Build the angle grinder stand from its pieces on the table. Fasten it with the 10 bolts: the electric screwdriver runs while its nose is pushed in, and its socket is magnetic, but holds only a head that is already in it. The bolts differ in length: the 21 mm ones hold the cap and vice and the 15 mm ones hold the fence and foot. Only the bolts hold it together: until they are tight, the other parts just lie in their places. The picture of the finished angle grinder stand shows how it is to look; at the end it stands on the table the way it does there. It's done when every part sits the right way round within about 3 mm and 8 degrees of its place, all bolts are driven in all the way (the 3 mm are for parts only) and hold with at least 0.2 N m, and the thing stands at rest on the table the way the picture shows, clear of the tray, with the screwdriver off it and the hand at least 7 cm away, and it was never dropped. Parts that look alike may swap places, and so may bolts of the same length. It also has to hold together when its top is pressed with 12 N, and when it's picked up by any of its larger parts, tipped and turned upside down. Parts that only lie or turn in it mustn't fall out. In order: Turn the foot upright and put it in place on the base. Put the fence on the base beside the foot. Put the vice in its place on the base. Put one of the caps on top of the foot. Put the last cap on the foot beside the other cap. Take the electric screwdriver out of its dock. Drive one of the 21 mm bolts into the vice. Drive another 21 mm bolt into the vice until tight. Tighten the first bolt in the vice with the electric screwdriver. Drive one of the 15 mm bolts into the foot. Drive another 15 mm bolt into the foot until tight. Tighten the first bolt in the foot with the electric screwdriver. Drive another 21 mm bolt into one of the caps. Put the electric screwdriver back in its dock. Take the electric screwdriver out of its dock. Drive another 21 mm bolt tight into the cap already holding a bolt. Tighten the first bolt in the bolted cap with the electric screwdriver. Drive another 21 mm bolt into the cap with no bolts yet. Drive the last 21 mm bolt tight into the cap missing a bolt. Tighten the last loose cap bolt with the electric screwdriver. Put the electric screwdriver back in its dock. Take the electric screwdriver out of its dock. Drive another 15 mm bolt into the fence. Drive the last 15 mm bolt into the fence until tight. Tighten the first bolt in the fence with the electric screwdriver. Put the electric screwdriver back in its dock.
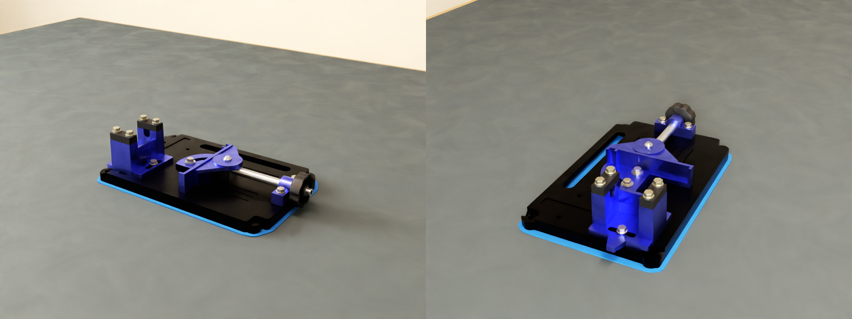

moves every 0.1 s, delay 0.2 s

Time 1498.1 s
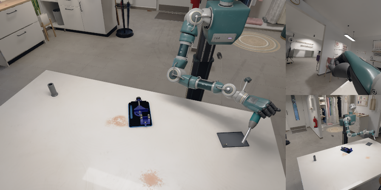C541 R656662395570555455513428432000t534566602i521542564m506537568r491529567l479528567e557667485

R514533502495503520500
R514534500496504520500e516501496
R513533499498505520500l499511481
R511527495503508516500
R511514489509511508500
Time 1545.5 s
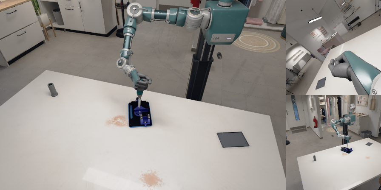C541 R514653442596519479478503402000t534566601i521542564m505537568r491530567l480528567e492593535

R503517501
R502514501501500501500
R501510501m500505488
R501505501501500502500t499500500
Rr497513483
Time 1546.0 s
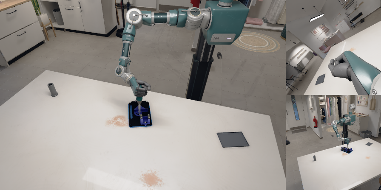C541 R514662442596518481480503402000t534566601i521542564m505537568r491530567l480528567e491596528

hold
Rt500501500
Rr498513483
hold
hold
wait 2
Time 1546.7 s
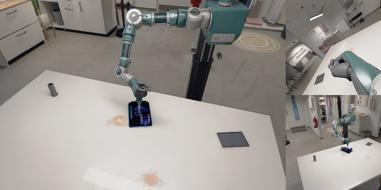C541 R514663442596519481480503402000t534565602i521542564m505537568r491530567l480528567e491596528

hold
Rl499511480
hold
Rr499513483
hold
Rt500501499
hold
hold
hold
Rl498511481
Ri500501500r498513483
hold
hold
hold
hold
Ri500499500
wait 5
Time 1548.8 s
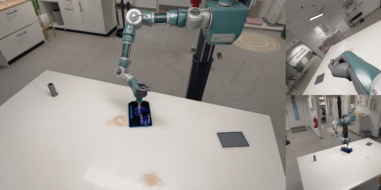C541 R514663442596519481480503402000t535566602i521542564m505537568r491530567l480528567e491596528

hold
hold
hold
Rr497513483
hold
Rt499500499
hold
Rr498513483
hold
hold
hold
Rt500501500
hold
hold
Rr499513483
hold
hold
Rt500501500
hold
hold
hold
Rr498513483
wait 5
Ri500501500l499511481
hold
hold
Rt500500499
hold
Ri500499500l498511481
hold
hold
hold
Rr497513483
hold
Rt500501500
Rr498513483
hold
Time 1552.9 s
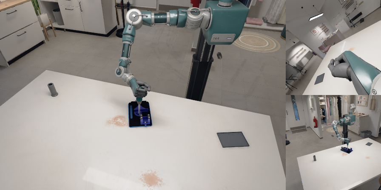C541 R514663442596519481480503402000t535565602i521542564m505537568r491530567l480528567e491596528

hold
R501499500501500500500
hold
R502499501500500500500
hold
R502500502
R501501501
R501502501r499513483
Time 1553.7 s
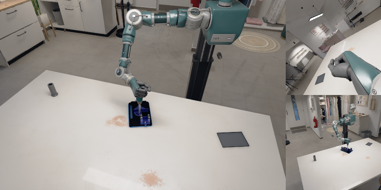C541 R515663442597518481480504402000t535565602i521542564m505537568r491530567l480528567e491597528

R501501501
R501501501
R501502501
R501498501
R501498501t499500500
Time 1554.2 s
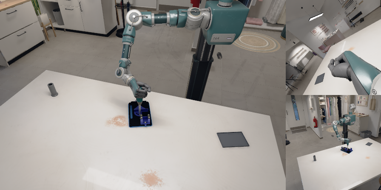C541 R515664442596518481480504402000t535565602i521542564m506537568r492530567l480528567e491597527

Rr498513483
hold
hold
hold
hold
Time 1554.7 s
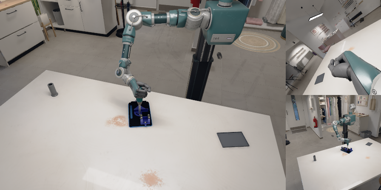C541 R515664442596518481480504402000t534565602i521542564m506537568r491530567l480528567e491597527

Rt500501499
hold
hold
hold
Rr497513483
hold
hold
hold
Rm500505487r498513483
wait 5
Rt500501500
hold
hold
Rr499513483
Rm500505488
hold
hold
R501499500500500500500
R502500500t499501499
R503500501r498513483
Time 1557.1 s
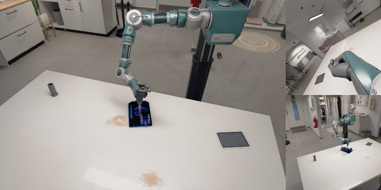C541 R515664442597517481480504402000t535565602i521542564m506537568r491530567l480528567e491597527

R503500503
R502500504
R500499504
R499499502
R498499500
